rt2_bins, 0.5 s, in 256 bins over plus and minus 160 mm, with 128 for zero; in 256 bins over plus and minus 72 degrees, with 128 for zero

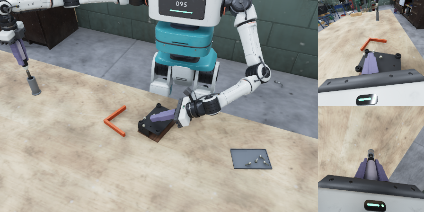R 420 -683 197, 0 0 -100, -99 -15 0, 29. L 497 -19 78, 6 -88 -47, -100 -7 0, 0. Base. Camera 1271 244 918, -70 -22 -68, -29 96 -1

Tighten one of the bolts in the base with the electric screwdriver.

0 128 127 162 128 128 128 254 128 127 115 128 128 128 255 128 128 128
